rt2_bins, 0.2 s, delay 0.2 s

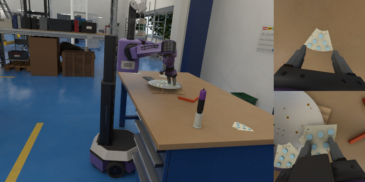R 428 -68 98, 27 19 -94, 58 -81 0, 50. L 467 639 99, 0 0 -100, 23 97 0, 72. Base. Camera 53 -1746 523, 5 95 -29, 100 -2 8

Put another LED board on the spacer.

0 127 129 123 128 128 130 147 128 128 128 128 128 128 60 128 128 128
